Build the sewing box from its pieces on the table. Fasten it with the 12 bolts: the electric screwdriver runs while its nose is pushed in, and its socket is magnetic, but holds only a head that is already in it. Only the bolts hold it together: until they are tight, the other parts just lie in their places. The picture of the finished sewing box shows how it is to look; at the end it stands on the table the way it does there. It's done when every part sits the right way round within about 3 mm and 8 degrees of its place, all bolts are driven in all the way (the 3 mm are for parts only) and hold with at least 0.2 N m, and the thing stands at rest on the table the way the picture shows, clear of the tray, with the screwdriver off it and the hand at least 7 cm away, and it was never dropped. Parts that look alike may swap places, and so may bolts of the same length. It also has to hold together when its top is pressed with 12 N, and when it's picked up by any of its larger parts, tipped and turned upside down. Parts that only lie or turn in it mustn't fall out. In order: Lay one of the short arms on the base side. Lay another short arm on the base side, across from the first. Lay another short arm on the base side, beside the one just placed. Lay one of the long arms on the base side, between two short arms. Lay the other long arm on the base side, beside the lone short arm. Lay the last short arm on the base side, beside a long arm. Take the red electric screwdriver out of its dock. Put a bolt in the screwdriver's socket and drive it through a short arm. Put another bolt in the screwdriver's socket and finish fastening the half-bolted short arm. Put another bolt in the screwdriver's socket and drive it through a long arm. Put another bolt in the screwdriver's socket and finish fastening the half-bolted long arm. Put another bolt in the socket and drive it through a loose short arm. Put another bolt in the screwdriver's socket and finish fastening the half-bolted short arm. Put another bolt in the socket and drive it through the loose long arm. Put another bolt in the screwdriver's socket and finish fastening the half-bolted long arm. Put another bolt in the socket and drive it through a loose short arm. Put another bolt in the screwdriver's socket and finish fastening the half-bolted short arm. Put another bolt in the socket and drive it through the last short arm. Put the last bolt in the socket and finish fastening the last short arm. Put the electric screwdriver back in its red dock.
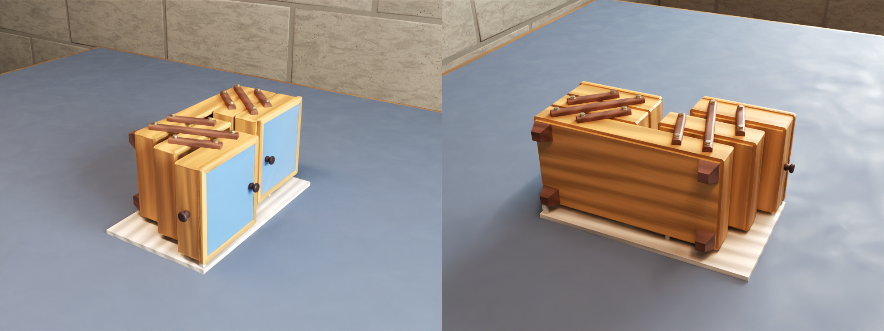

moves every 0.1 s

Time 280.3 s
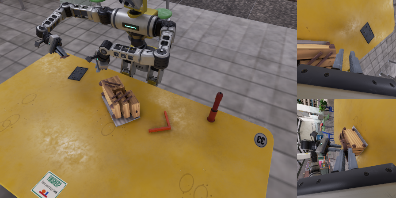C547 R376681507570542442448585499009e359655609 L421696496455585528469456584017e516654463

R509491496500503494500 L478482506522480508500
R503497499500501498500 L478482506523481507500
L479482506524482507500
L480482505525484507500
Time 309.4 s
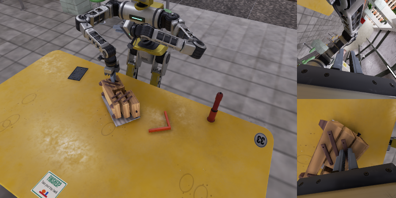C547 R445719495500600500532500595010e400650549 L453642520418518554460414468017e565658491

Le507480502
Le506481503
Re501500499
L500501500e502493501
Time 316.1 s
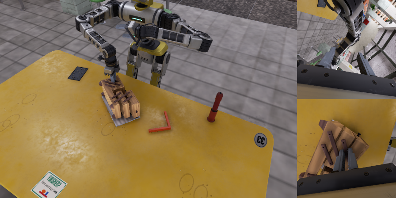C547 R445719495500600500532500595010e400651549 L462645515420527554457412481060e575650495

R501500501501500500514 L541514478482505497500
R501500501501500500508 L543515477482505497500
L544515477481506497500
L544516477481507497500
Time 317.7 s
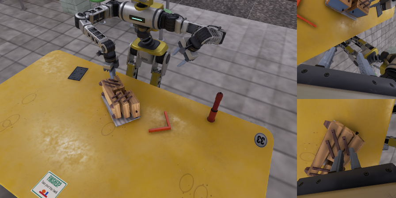C547 R445711495500600501532499595018e399646550 L540666476457585530462453580060e597651514

L544512478487513493500
L537511481489511494500e503496504
L529510484492509495500
L526509486493508495500e502494503
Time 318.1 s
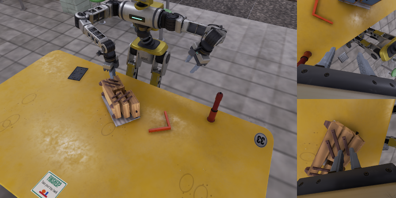C547 R445711495500600501532499595018e399646550 L556671468468592522473469591060e598650516

L528510484493509495500
L535512481491511493500
L542515478490514491500
L545515476490515491500e499497500
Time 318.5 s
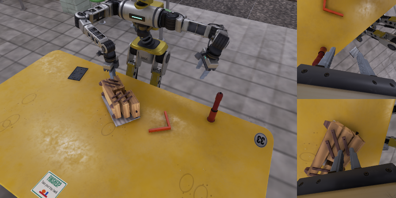C547 R445711495500600501532499595018e400645550 L570676460481597515486482597060e599650516

Re500502501 L545515476491515491500
L545516476491514491500e499498499
Re500502501 L540516478491513491500
L533515482492511492500e501496502
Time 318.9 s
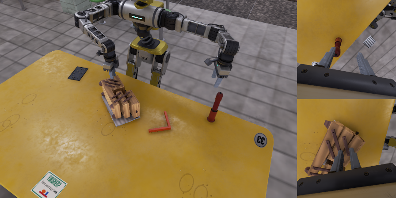C547 R445711495500600501532499595018e400645550 L589682451495600505506495600060e598650516

Re500504500 L524515487495508494500
L514510491496505497500e501497502
L506507496
L501502499
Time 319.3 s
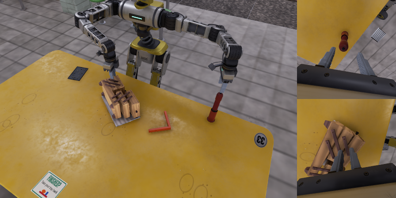C547 R445711495500600501532499595018e400645550 L596687447500600500514500599060e598650516

hold
hold
hold
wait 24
L500499500
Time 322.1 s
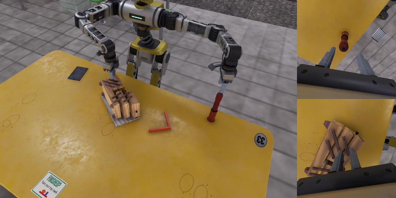C547 R445711495500600501532499595018e400645550 L596688447500600500514500599060e598650516

hold
L500500500e499505498
hold
hold
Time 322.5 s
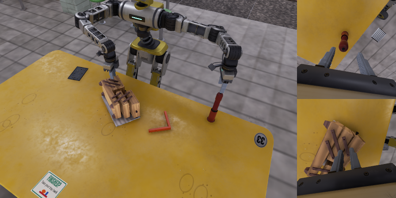C547 R445711495500600501532499595018e399646550 L596688447500600500514500599060e598651516

hold
hold
hold
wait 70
L500502499
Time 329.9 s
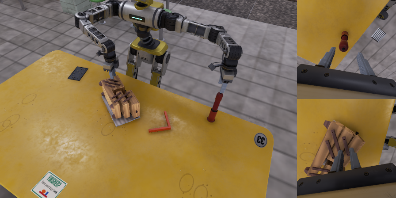C547 R445711495500600501532499595018e399646550 L596687447500600500514500599060e598651516

L500506499
L500512498500501500492
L500520496
L500527494
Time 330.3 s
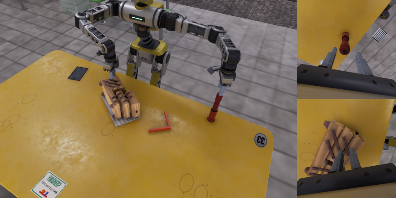C547 R445711495500600501532499595018e399646550 L596694445500600500515500599052e598652516

L500532494
L501532496
L501528498
L500522500
